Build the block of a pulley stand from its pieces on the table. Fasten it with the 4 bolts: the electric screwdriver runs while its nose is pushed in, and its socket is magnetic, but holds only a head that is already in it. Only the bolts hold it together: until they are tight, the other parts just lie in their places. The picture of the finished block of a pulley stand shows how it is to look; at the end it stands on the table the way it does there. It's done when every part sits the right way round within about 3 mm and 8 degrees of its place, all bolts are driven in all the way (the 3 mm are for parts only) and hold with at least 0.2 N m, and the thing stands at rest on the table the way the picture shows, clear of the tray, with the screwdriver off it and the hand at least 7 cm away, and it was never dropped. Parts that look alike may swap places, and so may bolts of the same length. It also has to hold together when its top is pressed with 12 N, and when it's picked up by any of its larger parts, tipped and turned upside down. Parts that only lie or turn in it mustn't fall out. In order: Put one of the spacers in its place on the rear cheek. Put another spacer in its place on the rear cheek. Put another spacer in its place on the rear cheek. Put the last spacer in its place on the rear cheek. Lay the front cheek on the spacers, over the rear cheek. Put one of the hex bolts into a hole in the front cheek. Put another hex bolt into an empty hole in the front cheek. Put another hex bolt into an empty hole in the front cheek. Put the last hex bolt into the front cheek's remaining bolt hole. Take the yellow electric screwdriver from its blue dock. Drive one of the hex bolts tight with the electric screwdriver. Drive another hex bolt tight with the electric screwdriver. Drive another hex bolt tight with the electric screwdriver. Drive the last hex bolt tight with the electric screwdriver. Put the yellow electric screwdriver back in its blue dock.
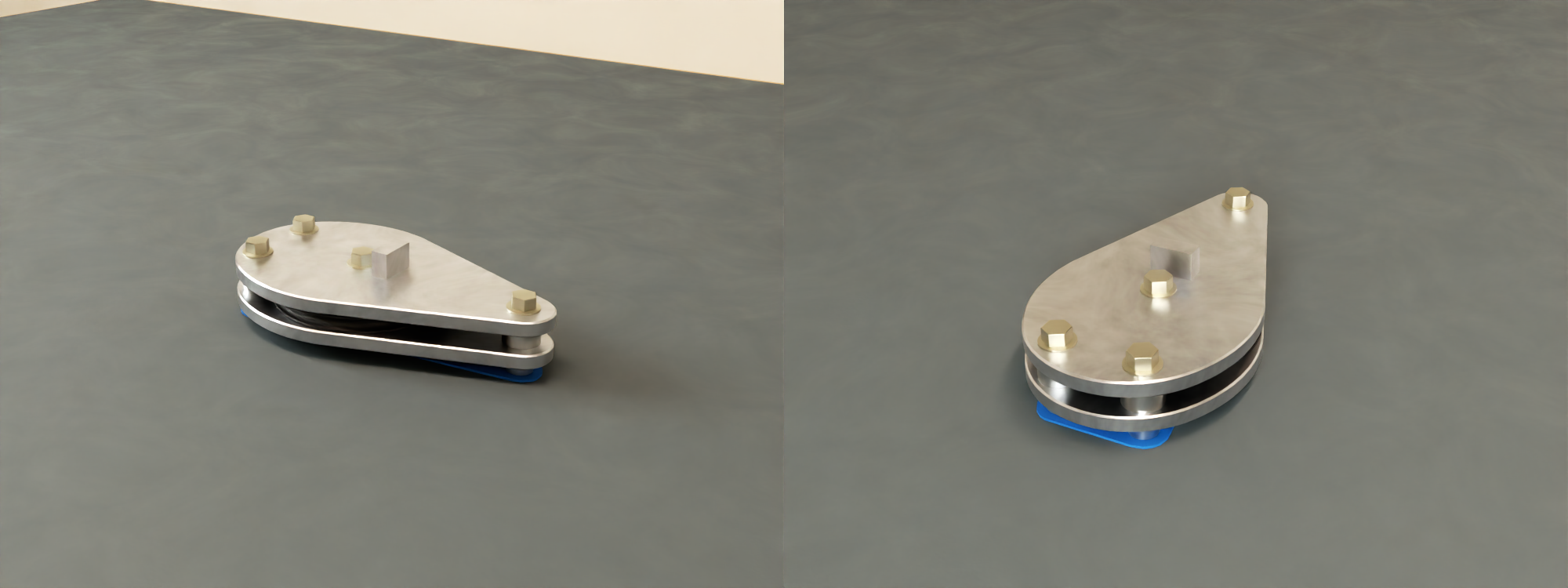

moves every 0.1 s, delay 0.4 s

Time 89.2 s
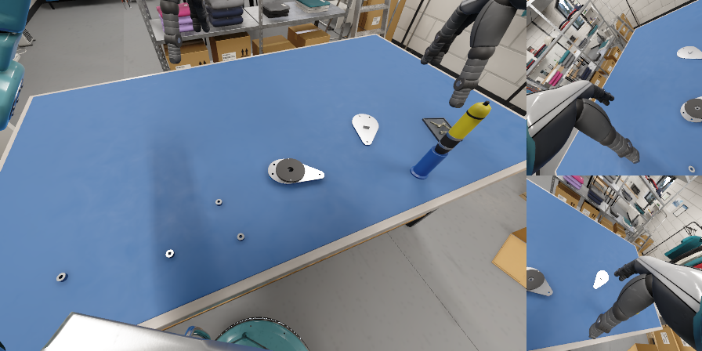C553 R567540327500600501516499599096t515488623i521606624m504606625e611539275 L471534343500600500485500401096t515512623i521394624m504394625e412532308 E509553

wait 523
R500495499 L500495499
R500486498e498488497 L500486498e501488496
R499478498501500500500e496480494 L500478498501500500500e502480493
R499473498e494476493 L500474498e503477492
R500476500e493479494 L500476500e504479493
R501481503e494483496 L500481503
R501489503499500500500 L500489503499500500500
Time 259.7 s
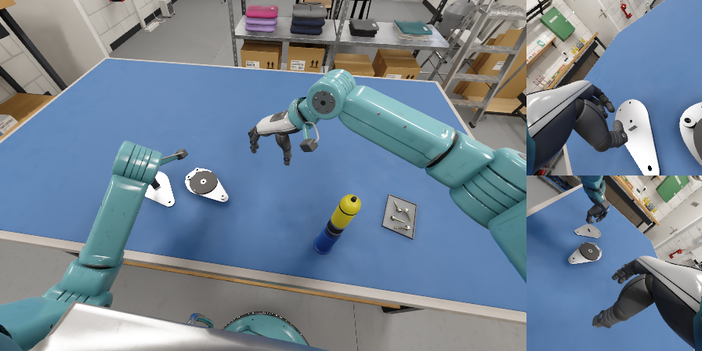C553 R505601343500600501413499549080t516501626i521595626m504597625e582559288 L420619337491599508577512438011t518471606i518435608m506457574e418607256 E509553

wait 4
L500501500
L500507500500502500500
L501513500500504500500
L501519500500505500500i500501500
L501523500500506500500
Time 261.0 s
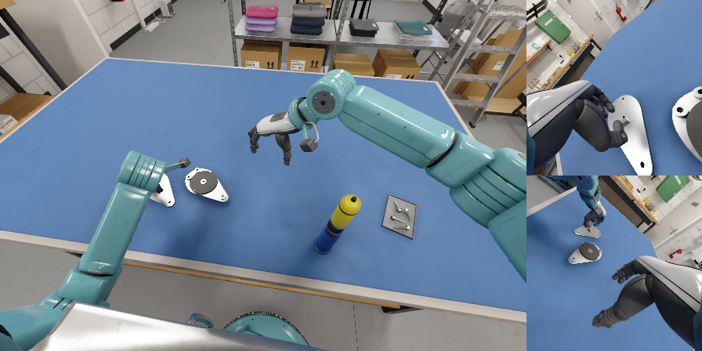C553 R505601343500600501413499549080t516501626i521595626m504597625e582559288 L420627337491599508574512433011t518471606i518435608m506457574e417607253 E509553

hold
Lt500500501
L500503500t500498501i500503500
Lt500496501i500505500
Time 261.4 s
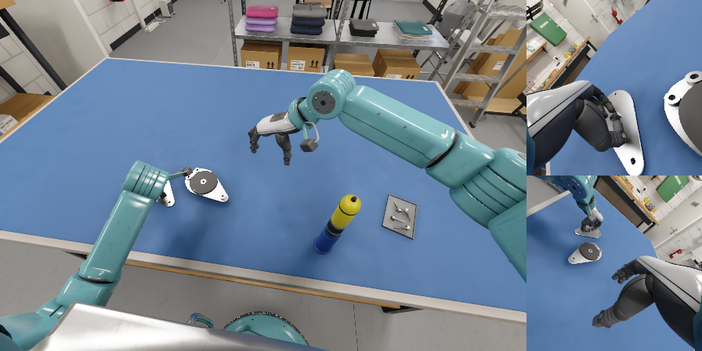C553 R505601343500600501413499549080t516501626i521595626m504597625e582559288 L420633337492599508572512431010t518471606i518435608m506457574e417608250 E509553

L499503500t500496501
Li500504500
Lt500498501i500502500
hold
Lt500501500i500502499
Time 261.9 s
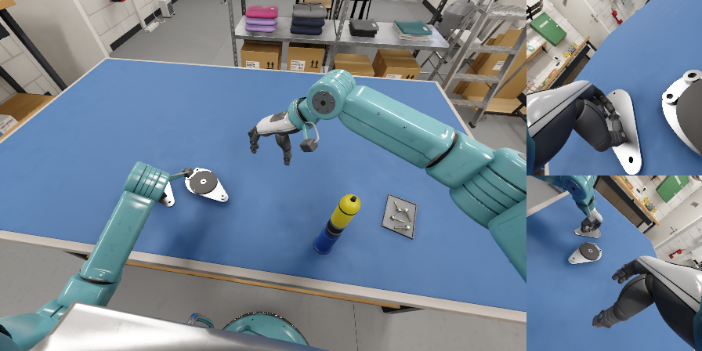C553 R505601343500600501413499549080t516501626i521595626m504597625e582559288 L421633337492599508572512431007t517469605i518438608m506457574e417608250 E509553

Lt501498499i501505497m500500497
Lt501496498i502508496
Lt501495499m500500497
Lt501496499i501507497m500500497
Lm500500497
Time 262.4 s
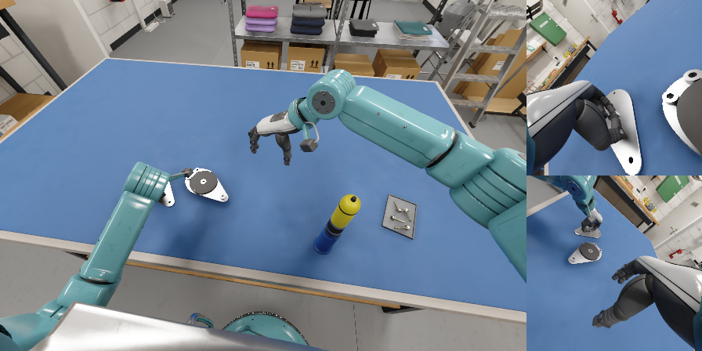C553 R505601343500600501413499549080t516501626i521595626m504597625e582559288 L420633337492599508572512431001t517465605i518441608m506457574e417608250 E509553

Lt501495499i501507497m500500497
Lm500500497
Lm500500497
Lm500500497
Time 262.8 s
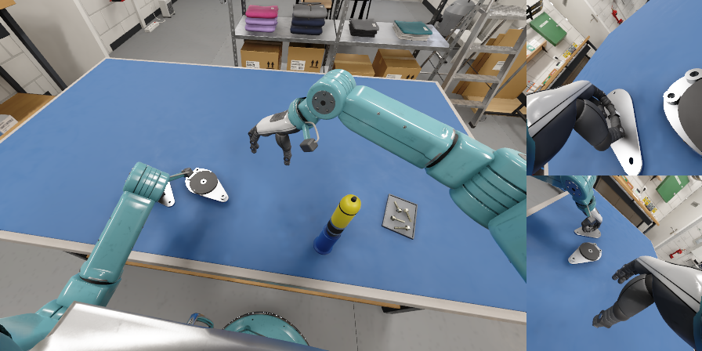C553 R505601343500600501413499549080t516501626i521595626m504597625e582559288 L420633337492599508572512431000t518463604i519444607m507456570e417608249 E509553

Lm500500497
Lm500499498
Lt500496498
Lm500499499
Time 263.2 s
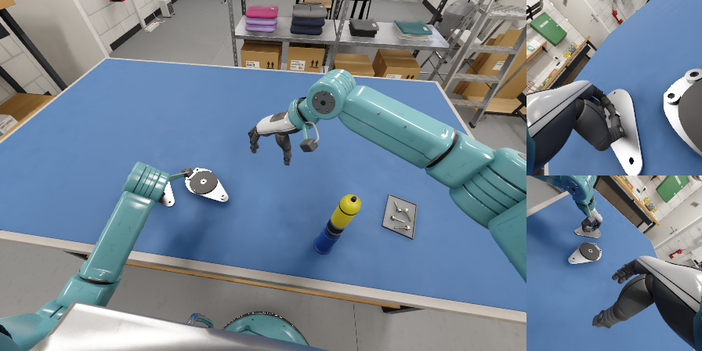C553 R505601343500600501413499549080t516501626i521595626m504597625e582559288 L420633337492599508572512431000t518463605i519444607m507456566e417608250 E509553

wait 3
Li501507496
hold
hold
L501500500
L501498500
L500494500
L500490500t501494498i501508497
L499484500e496497506
L500478501t501493497i501508496
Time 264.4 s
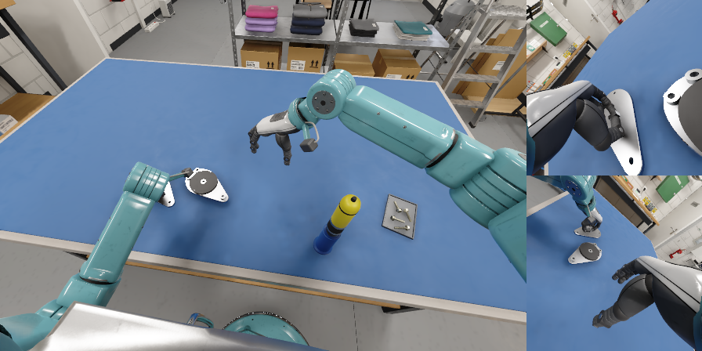C553 R505601343500600501413499549080t516501626i521595626m504597625e582559288 L420633337492599508572512431000t518463605i519444607m507455563e417608250 E509553

L501474501t501492496
L503474501
L514481501500499500500
L528489501500498500500
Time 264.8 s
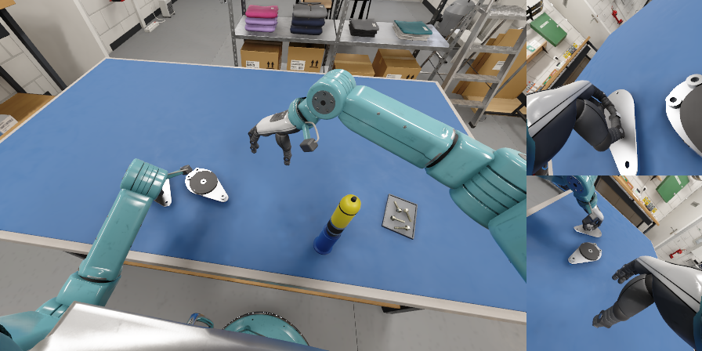C553 R505600343500600501413499549080t516501626i521595626m504597625e582559288 L420630337492599508572512431000t517464606i519445608m507455563e416607251 E509553

L541495501500497500500t502492496
L549497501500496500500e531502518
L552497502500496500500
L552496502500497500500
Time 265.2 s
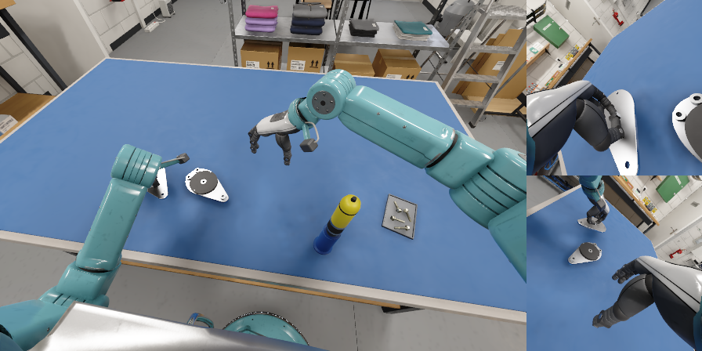C553 R505601343500600501413499549080t516501626i521595626m504597625e582559288 L423620338492599509572512431000t517464606i519445608m507455563e418607256 E509553

L547498502500497500500
L539501501
L525505500500499500500
L511510500
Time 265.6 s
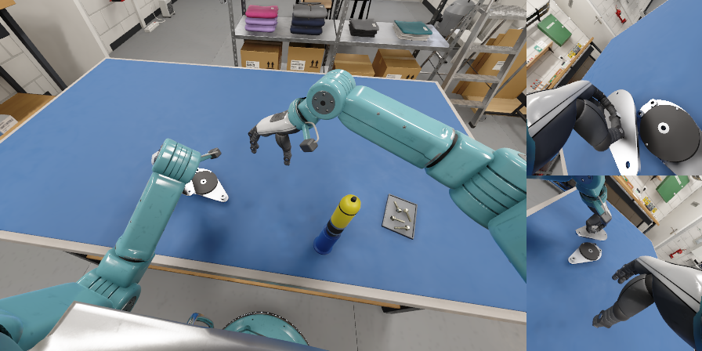C553 R505601343500600501413500549080t516501626i521595626m504597625e582559288 L441619338491599508575512435000t517464606i519445608m507455563e430608263 E509553

L502509500
hold
L499500500
hold
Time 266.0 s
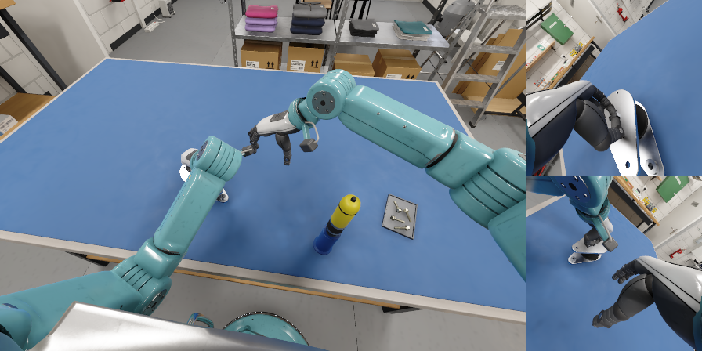C553 R505601343500600501413499549080t516501626i521595626m504597625e582559288 L457619338490599508577512438000t517464606i519445608m507455563e442607266 E509553

hold
hold
hold
hold
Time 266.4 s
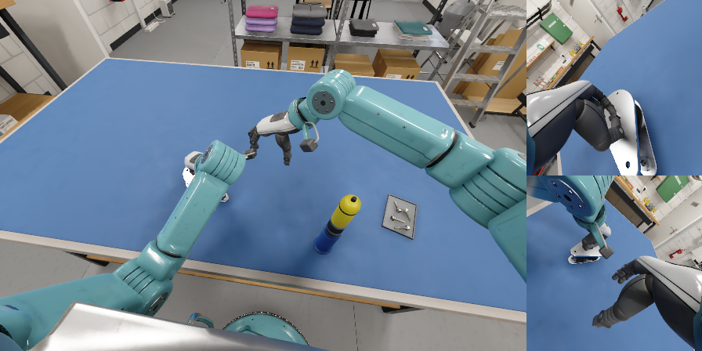C553 R505601343500600501413499549080t516501626i521595626m504597625e582559288 L458622338491599508577512438000t517464606i519445608m507455563e443607265 E509553

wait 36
Lt502492496
hold
hold
hold
hold
hold
hold
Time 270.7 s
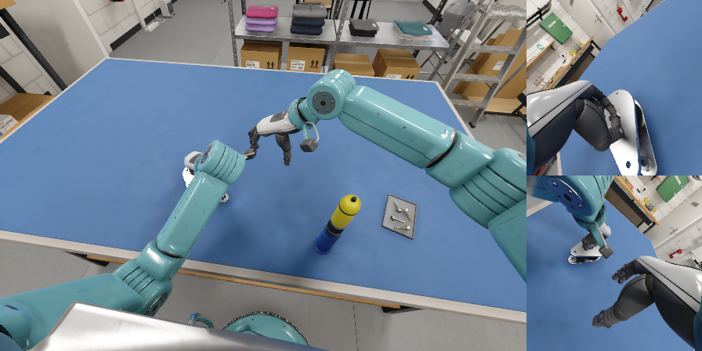C553 R505601343500600501413499549080t516501626i521595626m504597625e582559288 L458622338491599508577512438000t517464606i519445608m507455563e442607265 E509553

hold
hold
hold
hold
hold
hold
hold
hold
hold
hold
Li501507496
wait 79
Lt503491495
hold
hold
hold
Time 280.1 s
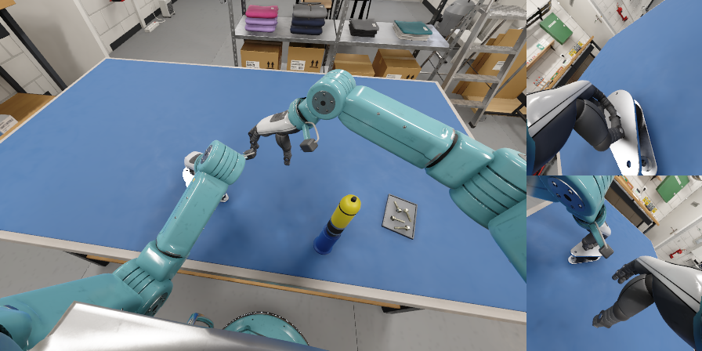C553 R505601343500600501413499549080t516501626i521595626m504597625e582559288 L458622338491599508577512438000t517464606i519445608m507455563e442607265 E509553

hold
hold
Lt501491496
hold
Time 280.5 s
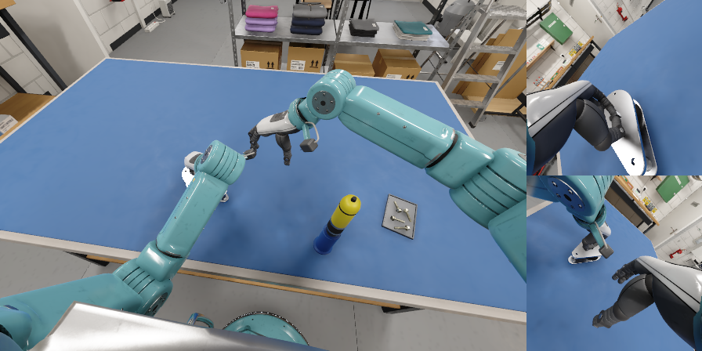C553 R505601343500600501413499549080t516501626i521595626m504597625e582559288 L458622338491599508577512438000t519464606i519445608m507455563e442607265 E509553

hold
hold
hold
hold
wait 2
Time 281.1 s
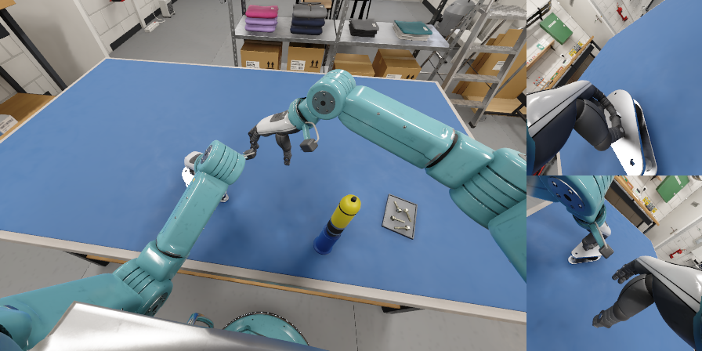C553 R505601343500600501413499549080t516501626i521595626m504597625e582559288 L458622338491599508577512438000t518464606i519445609m507455563e442607265 E509553

hold
hold
Lt501492495
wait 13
L500500500501499500500
L500501500
L500501500502499500500
L499501500503499500500
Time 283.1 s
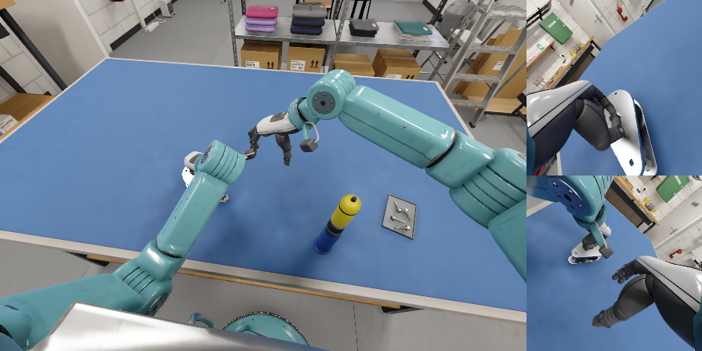C553 R505601343500600501413499549080t516501626i521595626m504597625e582559288 L458622338491599508577512438000t518464606i519445609m507455563e442607265 E509553

L499501501503499500500
L499501501503499500500
L499501500503499499500
L500501500503500499500
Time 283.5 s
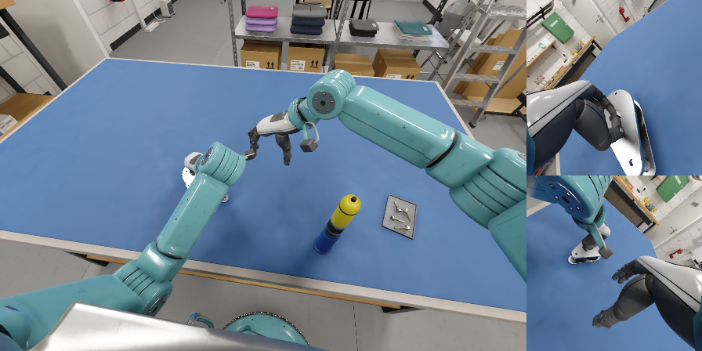C553 R505601343500600501413499549080t516501626i521595626m504597625e582559288 L458622339491599510578513439000t518464606i519445609m507455563e442607265 E509553

L500501500503499500500
L499502500503499500500
L499503500503499500500
L499504501
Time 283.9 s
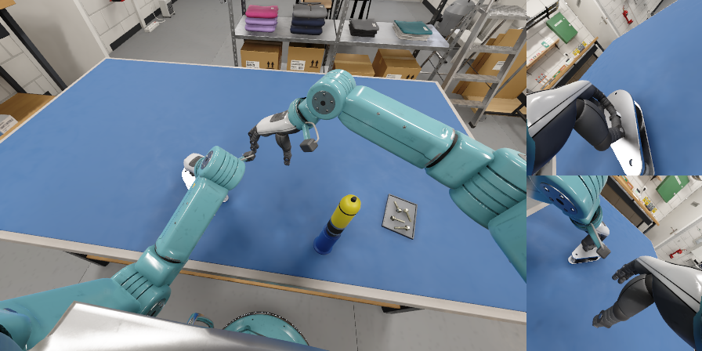C553 R505601343500600501413499549080t516501626i521595626m504597625e582559288 L458623339491599513579515440000t518464606i519445609m507455563e442608263 E509553

L500505501501500500500
L500507500
L500505500e496501499
hold
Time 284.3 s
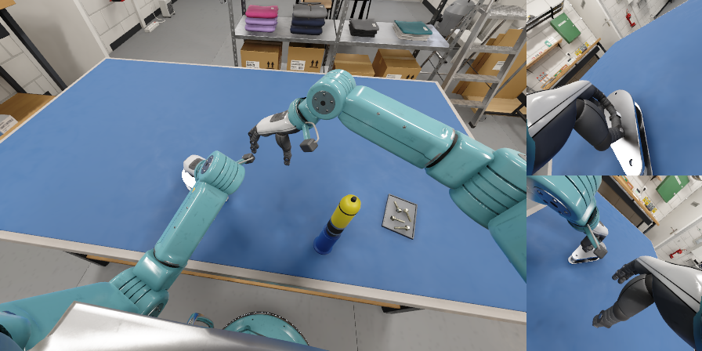C553 R505601343500600501413499549080t516501626i521595626m504597625e582559288 L457624339491598518580517442000t518464606i519445609m507455563e441609261 E509553

L500500500
hold
hold
hold
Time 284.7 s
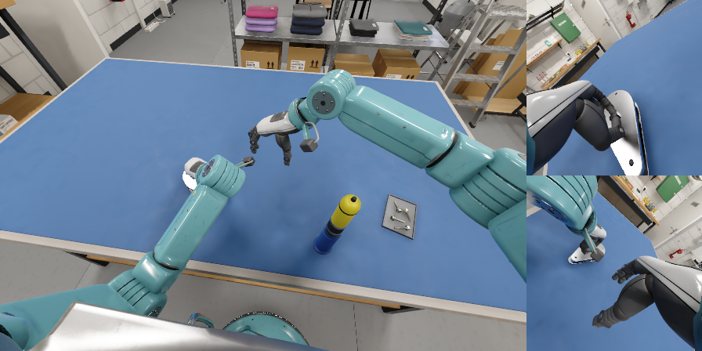C553 R505601343500600501413499549080t516501626i521595626m504597625e582559288 L457626340492598518580518442000t518464606i519445609m507455563e440609260 E509553

hold
hold
hold
hold
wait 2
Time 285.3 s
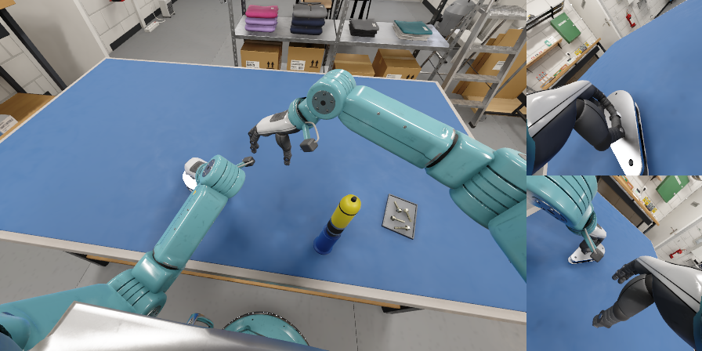C553 R505601343500600501413499549080t516501626i521595626m504597625e582559288 L457626339492598518580518442000t518464606i519445609m507455563e440609261 E509553

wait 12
Lt500492495
hold
hold
hold
hold
Lt501492496
hold
hold
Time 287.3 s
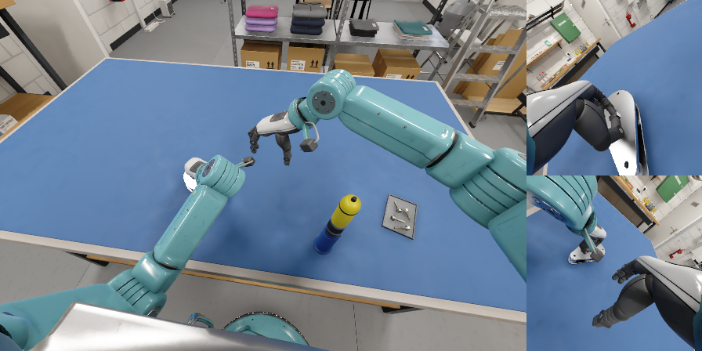C553 R505601343500600501413499549080t516501626i521595626m504597625e582559288 L457626339492598518580518442000t517464606i519445609m507455563e440609261 E509553

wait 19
Li502508495
hold
hold
hold
hold
hold
hold
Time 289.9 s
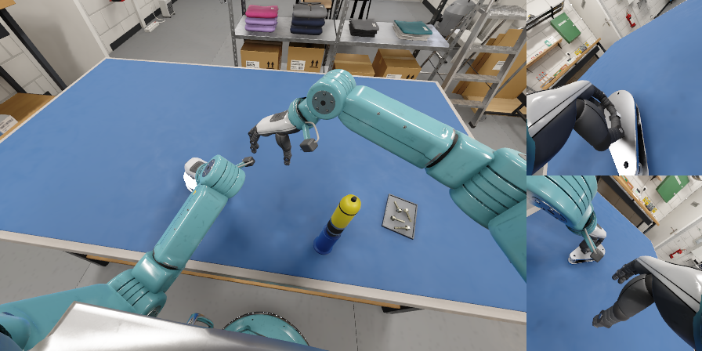C553 R505601343500600501413499549080t516501626i521595626m504597625e582559288 L457626339492598518580518442000t517463606i519445609m507455563e440609261 E509553

Lt502492496
hold
hold
hold
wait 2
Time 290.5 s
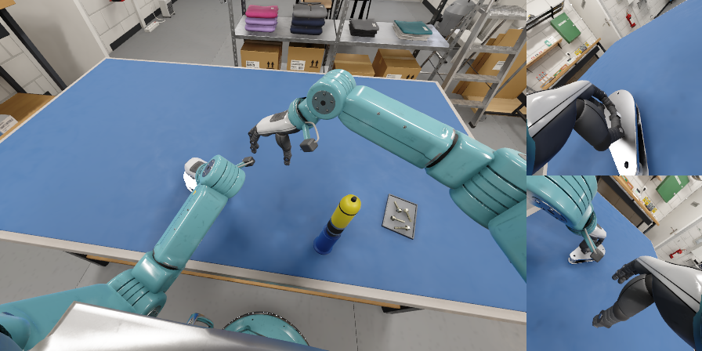C553 R505601343500600501413499549080t516501626i521595626m504597625e582559288 L457626339492598518580518442000t518463606i520445609m507455563e440609261 E509553

hold
hold
hold
hold
hold
hold
hold
hold
hold
hold
hold
hold
hold
hold
hold
hold
hold
hold
hold
Lt502492496
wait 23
Lt503492496
hold
hold
Lt502492496
hold
hold
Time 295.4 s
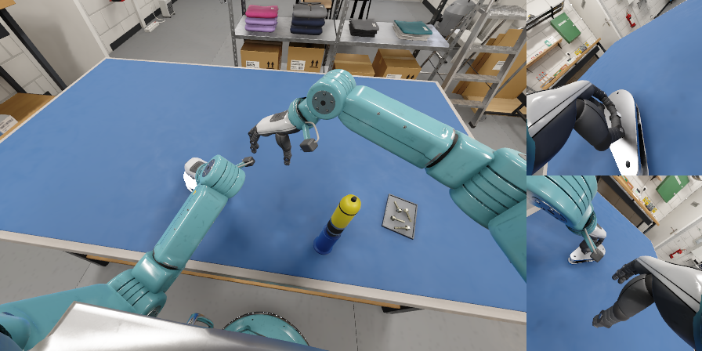C553 R505601343500600501413499549080t516501626i521595626m504597625e582559288 L457626339492598518580518442000t518464606i520445609m507455563e440609261 E509553

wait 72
L500498500
L500497500
L500496500
L500495500
hold
hold
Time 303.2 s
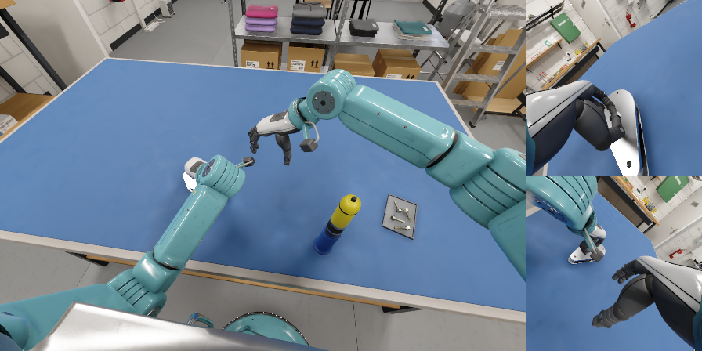C553 R505601343500600501413499549080t516501626i521595626m504597625e582559288 L457626339492598518580518442000t519464606i520445609m507455563e440609261 E509553

hold
hold
hold
hold
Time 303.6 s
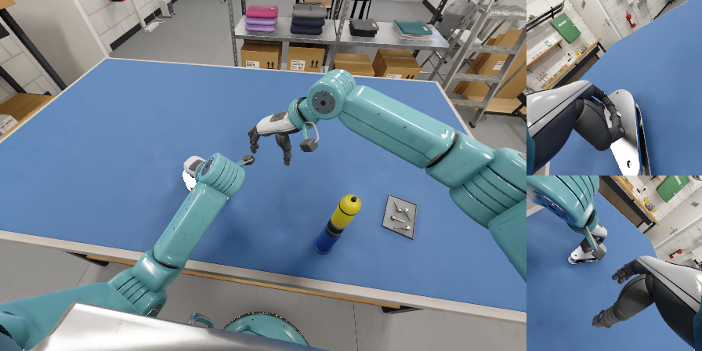C553 R505601343500600501413499549080t516501626i521595626m504597625e582559288 L457625339491598518580518442000t519464606i520445609m507455563e440609261 E509553

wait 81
L501499500500499500500
L501500499499499500500
L501500499498499500500
L501500499497498500500
L500500499497498500500
L500500499498498500500
L500500499498499500500
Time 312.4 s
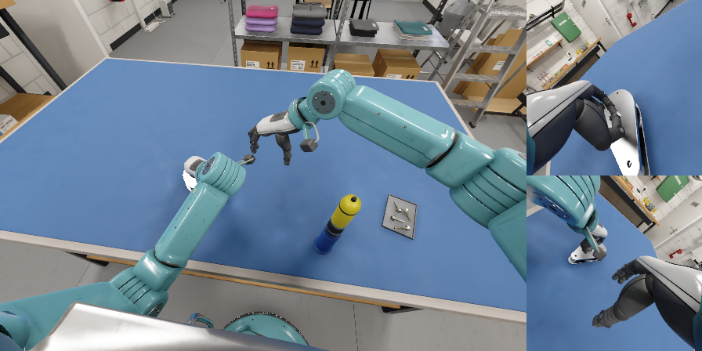C553 R505601343500600501413499549080t516501626i521595626m504597625e582559288 L457625339491598517580517443000t519464606i520445609m507455563e441609261 E509553

L501500499498499500500
L501501499498499500500
L500501500498498500500
L500500500
